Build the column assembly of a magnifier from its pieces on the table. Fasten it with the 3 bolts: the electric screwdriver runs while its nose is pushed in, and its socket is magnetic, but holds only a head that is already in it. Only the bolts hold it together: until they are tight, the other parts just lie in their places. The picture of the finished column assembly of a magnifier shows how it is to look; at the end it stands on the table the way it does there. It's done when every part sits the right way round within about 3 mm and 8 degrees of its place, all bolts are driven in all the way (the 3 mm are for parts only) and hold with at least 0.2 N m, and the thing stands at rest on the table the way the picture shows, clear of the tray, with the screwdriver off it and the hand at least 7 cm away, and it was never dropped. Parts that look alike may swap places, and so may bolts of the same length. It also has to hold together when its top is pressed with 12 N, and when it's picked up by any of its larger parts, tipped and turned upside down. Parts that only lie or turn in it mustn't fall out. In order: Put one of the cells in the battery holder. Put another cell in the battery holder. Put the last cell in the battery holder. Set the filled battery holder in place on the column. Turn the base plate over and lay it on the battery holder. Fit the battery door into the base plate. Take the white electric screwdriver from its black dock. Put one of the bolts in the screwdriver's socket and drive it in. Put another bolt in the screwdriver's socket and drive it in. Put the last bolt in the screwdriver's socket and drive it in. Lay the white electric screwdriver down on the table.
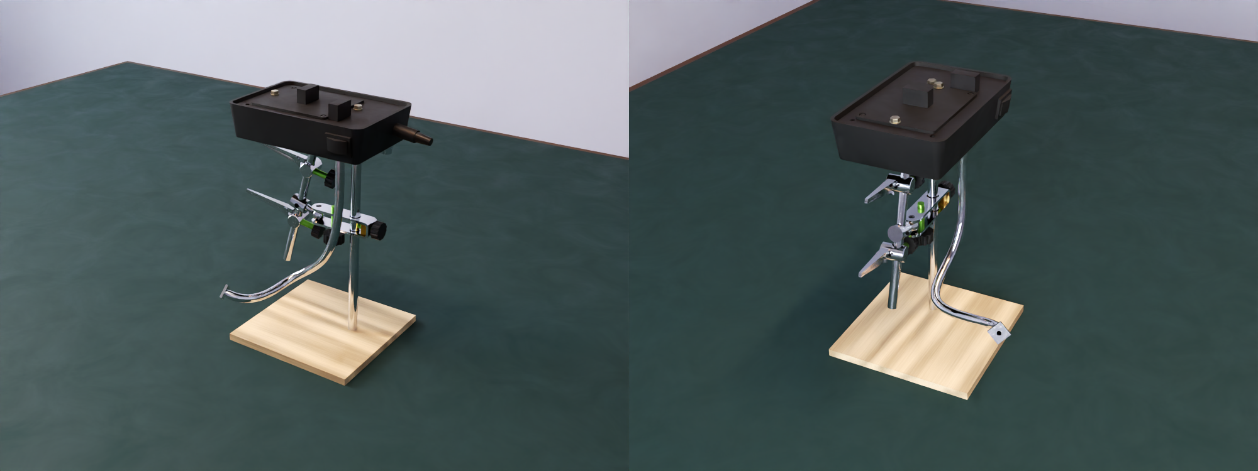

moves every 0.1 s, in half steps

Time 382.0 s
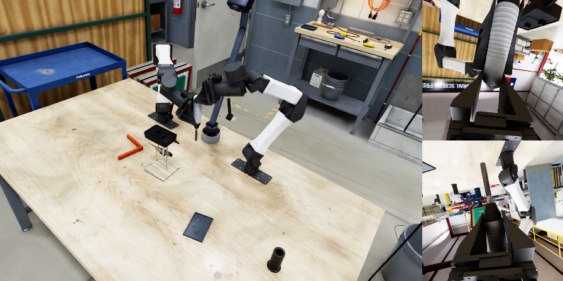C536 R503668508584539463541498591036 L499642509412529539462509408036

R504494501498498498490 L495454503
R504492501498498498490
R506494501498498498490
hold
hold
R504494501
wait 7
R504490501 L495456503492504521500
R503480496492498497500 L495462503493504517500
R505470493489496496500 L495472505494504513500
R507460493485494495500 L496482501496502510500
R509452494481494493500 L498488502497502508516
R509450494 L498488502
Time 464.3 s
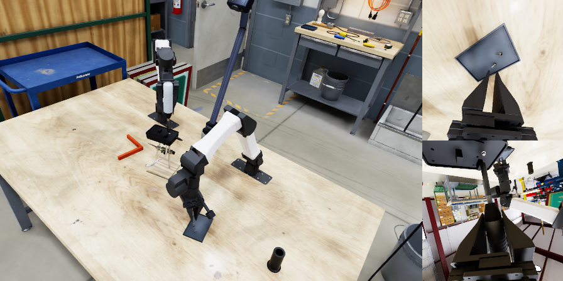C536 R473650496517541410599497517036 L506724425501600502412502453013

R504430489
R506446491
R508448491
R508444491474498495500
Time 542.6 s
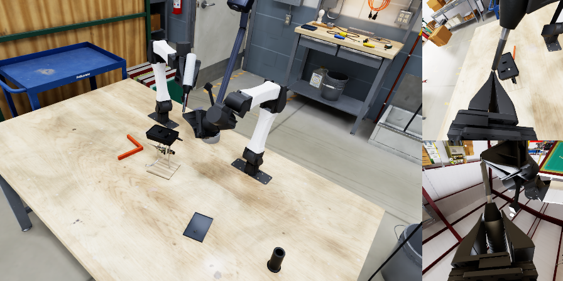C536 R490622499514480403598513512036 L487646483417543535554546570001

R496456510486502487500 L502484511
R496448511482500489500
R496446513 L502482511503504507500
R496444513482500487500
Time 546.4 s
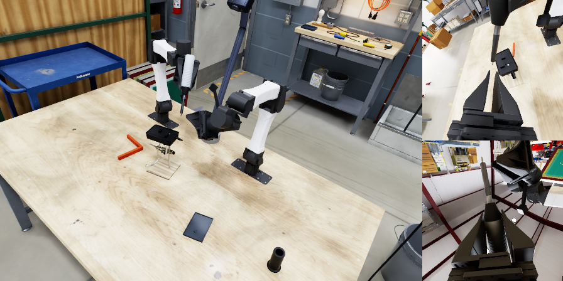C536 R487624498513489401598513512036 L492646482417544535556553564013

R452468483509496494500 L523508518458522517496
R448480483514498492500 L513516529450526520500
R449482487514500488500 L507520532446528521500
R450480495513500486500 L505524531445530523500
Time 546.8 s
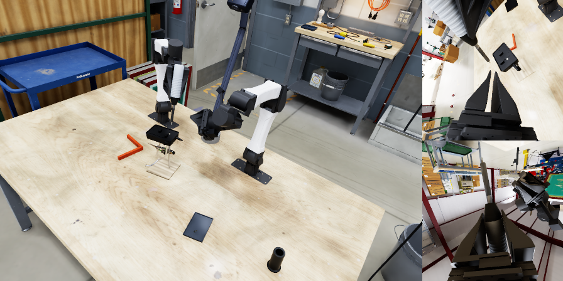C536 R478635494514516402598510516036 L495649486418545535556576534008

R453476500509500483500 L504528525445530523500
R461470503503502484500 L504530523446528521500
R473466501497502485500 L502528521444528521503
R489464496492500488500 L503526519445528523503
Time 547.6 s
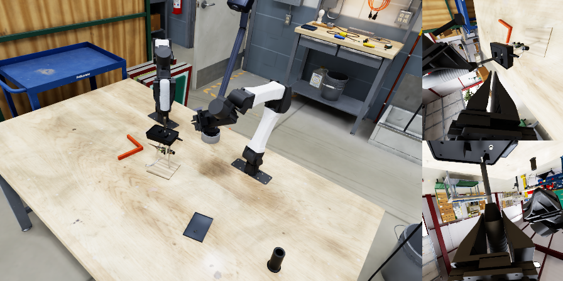C536 R470649496515539409599497515036 L496659493417546533527584452006

R510430490 L497522504445528523500
R506426489 L496522501445528523500
L493520503443528524503
L492516501445528525503
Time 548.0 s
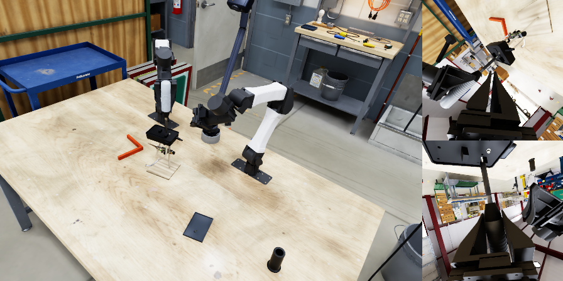C536 R471650496516540410599497516036 L495664494417545532503562421007

L492514501445526525493
L490510498445526525500
L490508498447524523500
L490506496454522520500
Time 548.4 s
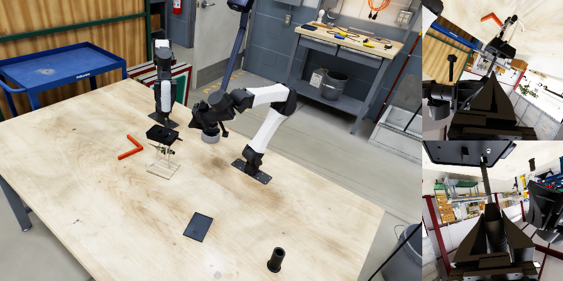C536 R471650496516540410599497516036 L493665494415542531479528406000

L492504499465516516500
L494502499474512512500
L498500500483506507500
hold
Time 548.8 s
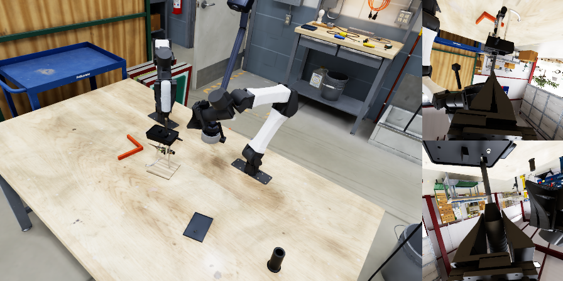C536 R471650496516540410599497516036 L492666493414541531469507405000

L500500500
hold
hold
hold
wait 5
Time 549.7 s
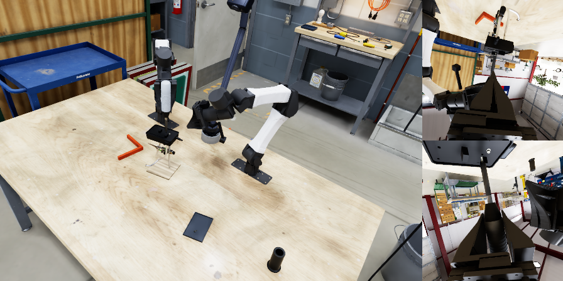C536 R471650496516540410599497516036 L492666493414541531469507405000

hold
hold
hold
hold
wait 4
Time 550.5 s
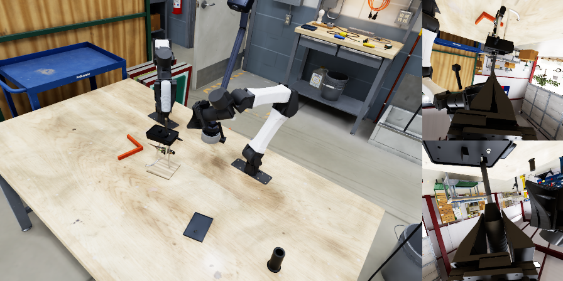C536 R471650496516540410599497516036 L492666493414541531469507405000

hold
hold
hold
hold
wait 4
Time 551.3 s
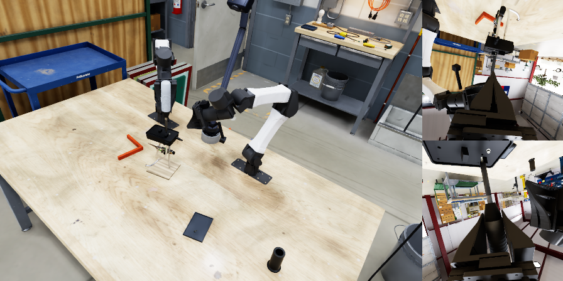C536 R471650496516540410599497516036 L492666493414541531469507405000

hold
hold
hold
hold
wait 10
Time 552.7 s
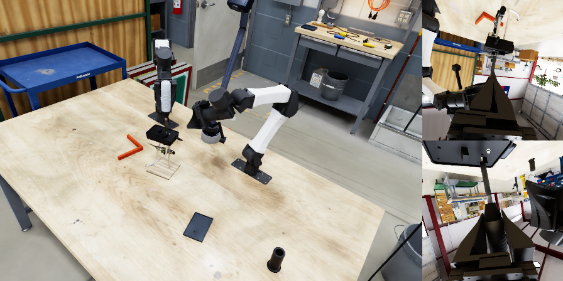C536 R471650496516540410599497516036 L492666493414541531469507405000

hold
hold
hold
hold
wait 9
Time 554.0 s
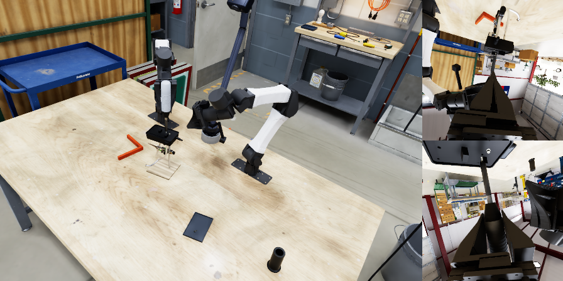C536 R471650496516540410599497516036 L492666493414541531469507405000

hold
hold
hold
hold
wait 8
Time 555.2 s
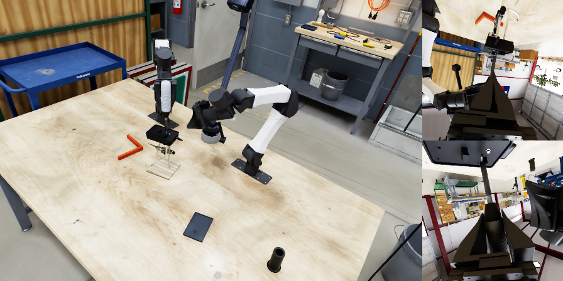C536 R471650496516540410599497516036 L492666493414541531469507405000

hold
hold
hold
hold
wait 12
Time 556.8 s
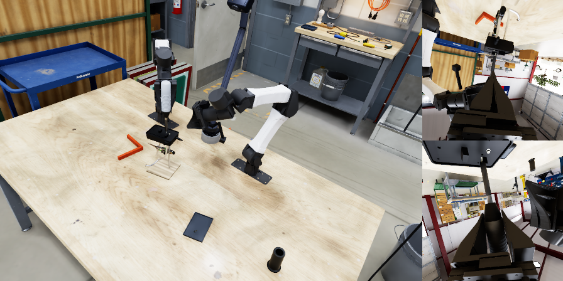C536 R471650497516540410599497516036 L492666493414541531469507405000

hold
hold
hold
hold
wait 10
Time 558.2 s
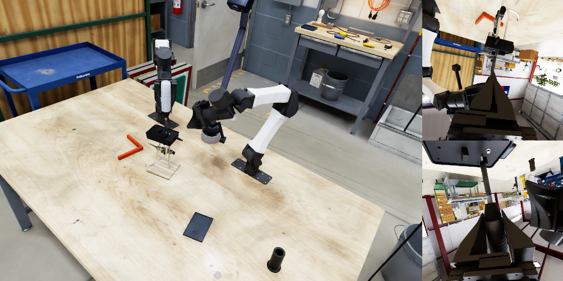C536 R471650497516540410599497516036 L492666493414541531469507405000

hold
hold
hold
hold
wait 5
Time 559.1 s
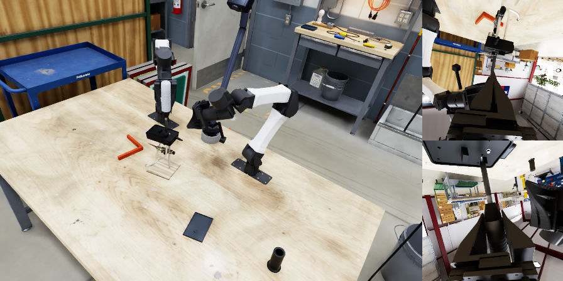C536 R471650497516540410599497516036 L492666493414541531469507405000

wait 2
R506426487
R508428487468500494500
R508428487
R504430487
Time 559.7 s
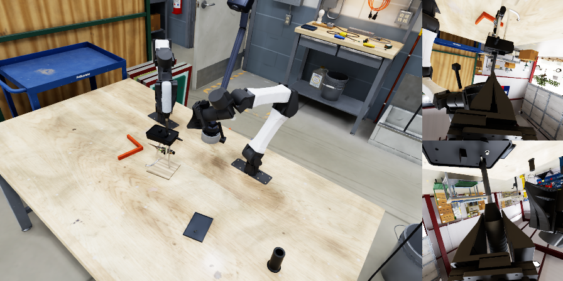C536 R472651496516539409599497516036 L492666493414541531469507405000

R502438488474502495500
R502446490478502496500
R501446492
hold
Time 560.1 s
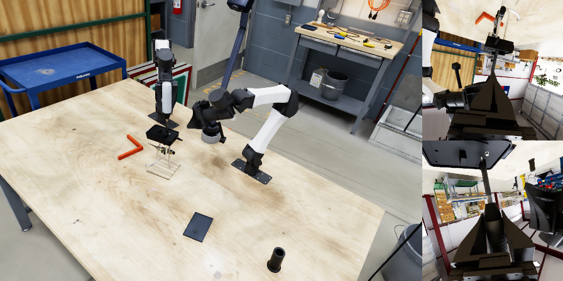C536 R472652496516539409599497516036 L492666493414541531469507405000

R502446490
hold
hold
hold
hold
hold
hold
hold
hold
hold
hold
hold
hold
R498446489
R496446489
hold
hold
R499446492
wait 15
R500446490
R500444486
R499444484
hold
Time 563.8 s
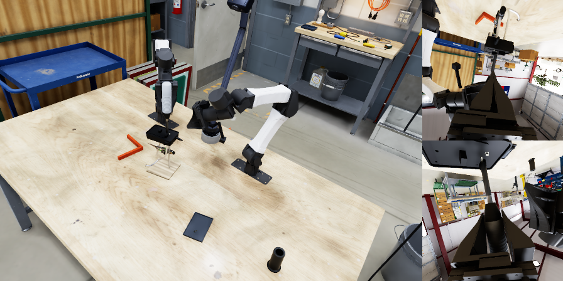C536 R471652496516539409599497516036 L492666493414541531469507405000

hold
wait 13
R502442486
R504444489
R502444490
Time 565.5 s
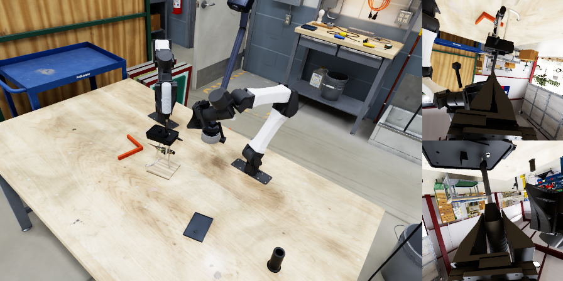C536 R471652496516539409599497516036 L492666493414541531469507405000

R502446490
R504442490
hold
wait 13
R501442492
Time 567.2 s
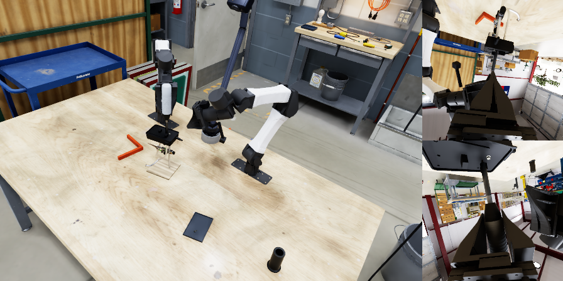C536 R472653496516540410599497516036 L492666493414541531469507405000

R499460494484500497500
R499484496492500499500
R500510502502500498500
R500538510514500500500
R499566520524500504500
R493588527533500506500
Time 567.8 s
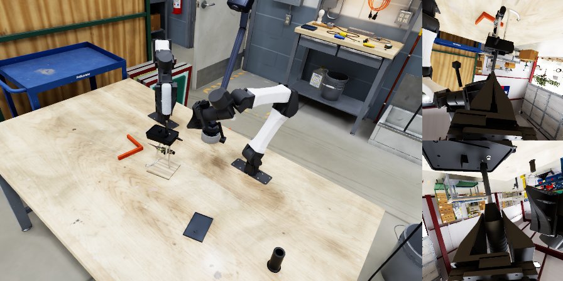C536 R472654496516540410599497516036 L492666493414541531469507405000

R493592529
R497590530533500506500
hold
R491592527
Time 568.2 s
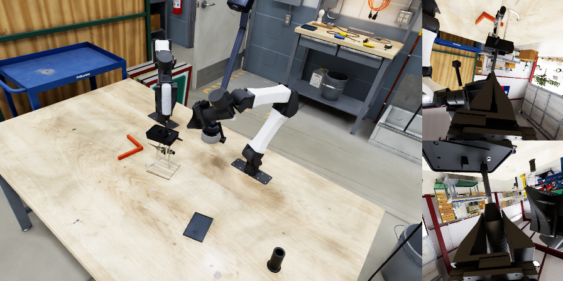C536 R472655497516540410599497516036 L492666493414541531469507405000

hold
R495592528
hold
R495592528
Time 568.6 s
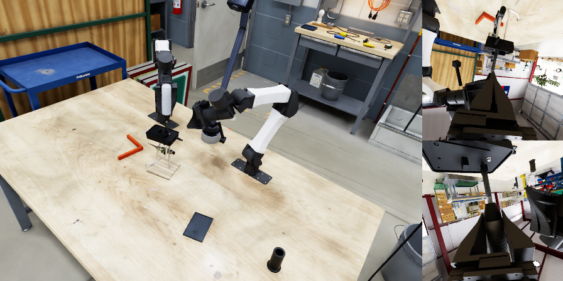C536 R471655497516540410599497516036 L492666493414541531469507405000

hold
hold
R493592527
R493594529
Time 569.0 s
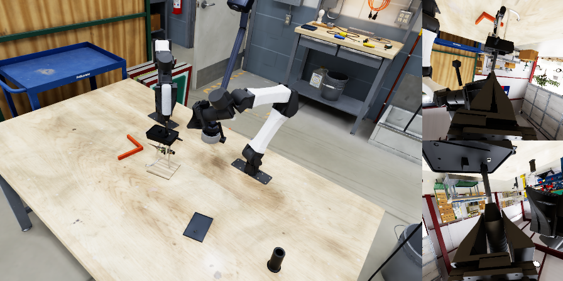C536 R472655497516540410599497516036 L492666493414541531469507405000

hold
hold
hold
hold
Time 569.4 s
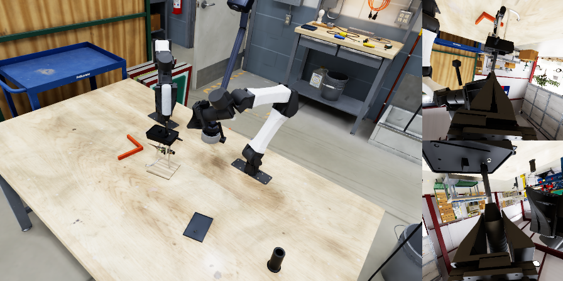C536 R471655497516540409599497516036 L492666493414541531469507405000

R495594530
hold
hold
hold
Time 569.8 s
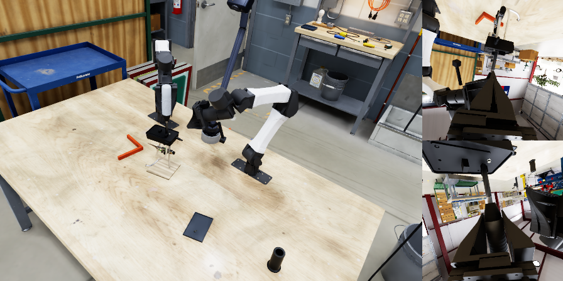C536 R471655497516540409599497516036 L492666493414541531469507405000

R493594529
hold
hold
hold
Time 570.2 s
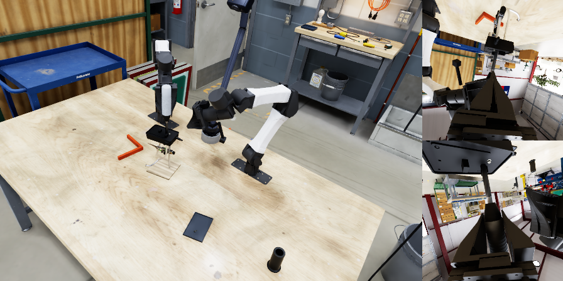C536 R471656497516540409599497516036 L492666493414541531469507405000

R495594530
hold
hold
hold
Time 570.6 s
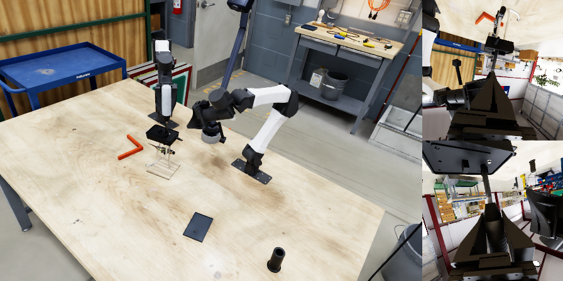C536 R471656497516540409599497516036 L492666493414541531469507405000

hold
hold
hold
hold
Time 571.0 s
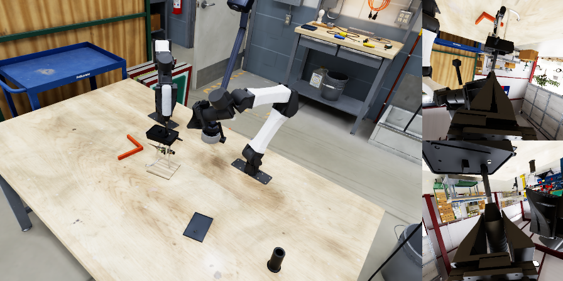C536 R471656497516540410599497516036 L492666493414541531469507405000

hold
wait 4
R494582525534502504500 L498502500
R493556515524502502500 L492506501500500500500
R497528506514502500500 L487512504
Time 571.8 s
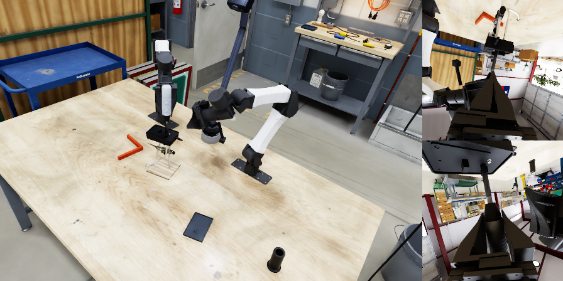C536 R471655497516539409599497516036 L491666494414541531469507405000

R498504498504502499500 L481518507
R502478490494500497500 L474524510
R502454486486500498500 L468528511
R501438484480500497500 L465532512
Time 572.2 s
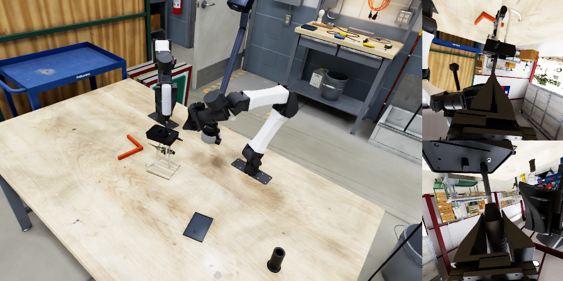C536 R471654496516539409599497516036 L487670495414541531469507405000

R499430482476498496500 L467532513
R503426482474496495500 L469530513
L474526512
R503430482476498498500 L478524508
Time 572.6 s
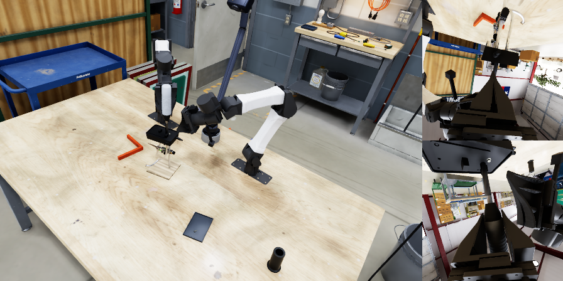C536 R471654496517539409598497517036 L481675498414541531469506405000

R503434484 L485520505
R499434484476498498500 L489516502
R499436484 L494512501
L496510501
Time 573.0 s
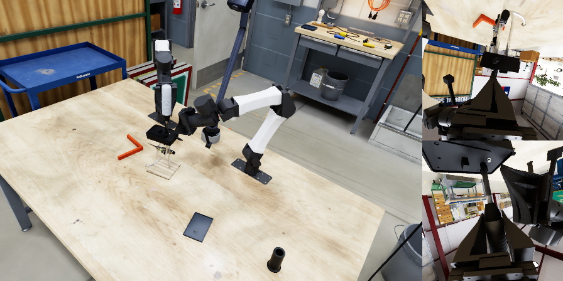C536 R471654496518540410598497518036 L479678498414541531469506405000

L498510502
L500510500
L502512500
L504516503501500496500
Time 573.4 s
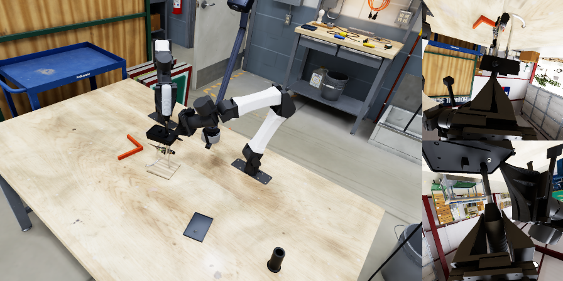C536 R471654496518540410598497518036 L479679498414541531469507405000

L508520499503500492500
L514528500504498487500
L518538503505498483500
L520546501506496479500
L524550504506498477500
L524554500506496475500
hold
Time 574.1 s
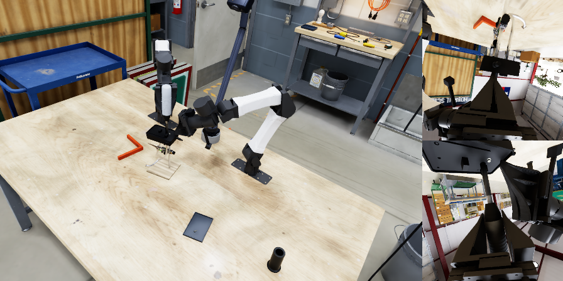C536 R471654496518540410598497518036 L479679498414542531469507405000

L526554503
hold
hold
hold
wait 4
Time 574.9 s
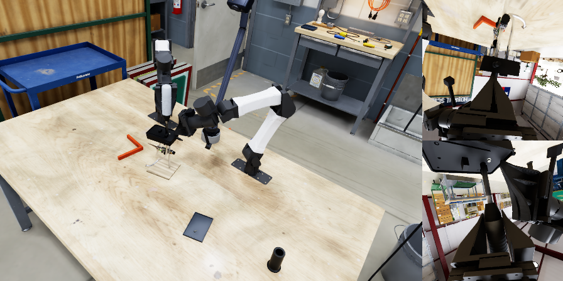C536 R471654496518540410598497518036 L479679498414542531469507405000

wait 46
R500432486474500495500
R501404484463500493500
R501374482453500492500
R503356480447500491500
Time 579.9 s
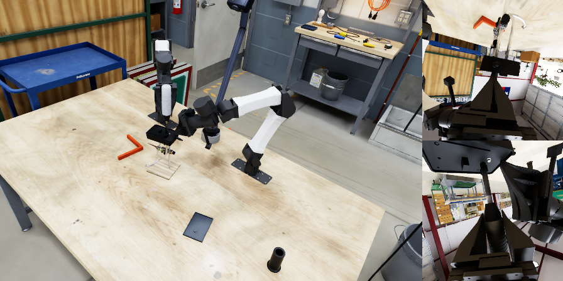C536 R471654496518539410598496518036 L479679498414542531469507405000

R503342480443500490500
R501340480441500490500
R503340480
hold
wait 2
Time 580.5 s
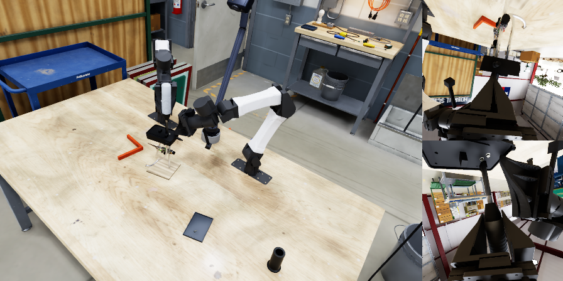C536 R471652496518537409598497518036 L479679498414542531469507405000

hold
hold
hold
hold
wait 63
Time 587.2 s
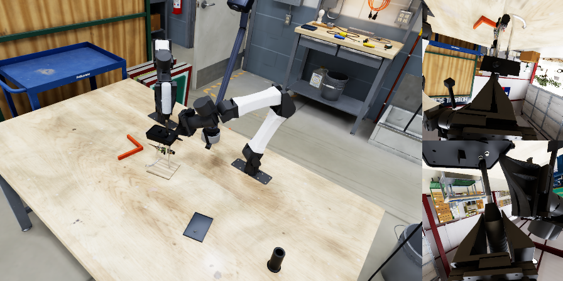C536 R471652496518537409598496518036 L479679498414542531469507405000

hold
hold
hold
hold
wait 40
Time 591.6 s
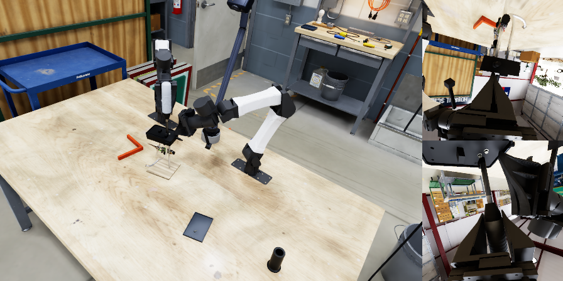C536 R471651495518535408598496518036 L479679498414542531469507405000

hold
hold
hold
hold
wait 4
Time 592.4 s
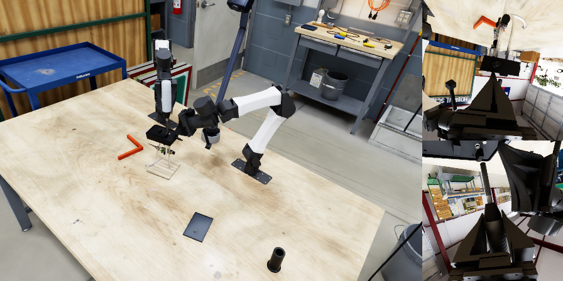C536 R471649494518533407598496518036 L479679498414542531469507405000

hold
hold
hold
hold
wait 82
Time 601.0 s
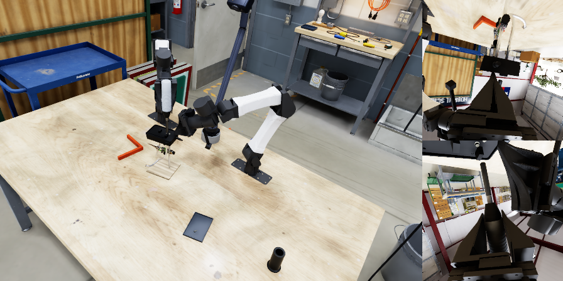C536 R471649494518532407598496518036 L479679498414542531469507405000

hold
hold
hold
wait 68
R501384494460500495500 L524552502
